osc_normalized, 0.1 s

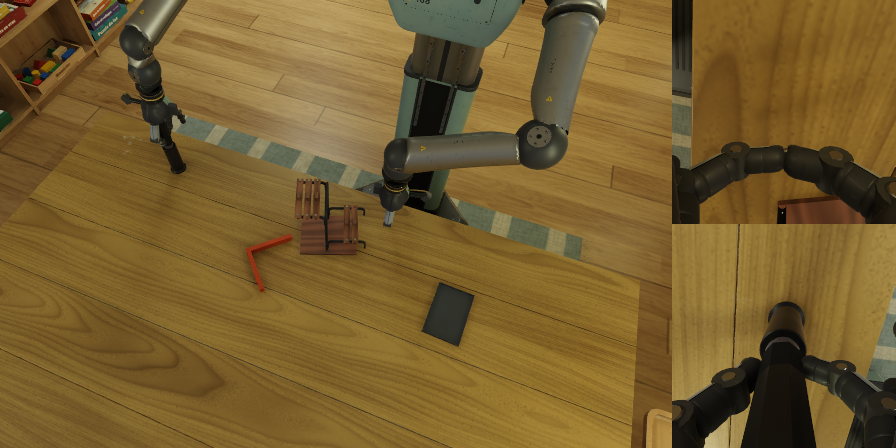R 421 -675 139, 5 -7 -100, -98 -20 -3, 22, tips 0 -22 144, 23 78 145, 0 17 145, -23 77 145. L 379 0 46, -3 0 -100, 99 13 -3, 0, tips 0 8 128, 23 -86 142, 0 -6 129, -23 -80 144. Base. Camera 1106 123 1143, -50 -20 -85, -37 93 0

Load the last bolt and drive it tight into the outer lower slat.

[0.000, 0.000, 0.000, 0.000, 0.000, 0.000, 0.89, 0.000, 0.000, 0.000, 0.000, 0.000, 0.000, 0.000, 0.000, 0.000, 0.000, 0.000, 0.000, 0.004, 0.019, 0.019, -0.003, -0.008, 0.032, 1.00, 0.000, 0.000, 0.000, 0.000, 0.000, 0.000, 0.000, 0.000, 0.000, 0.000, 0.000, 0.000, 0.000, 0.000, 0.000]
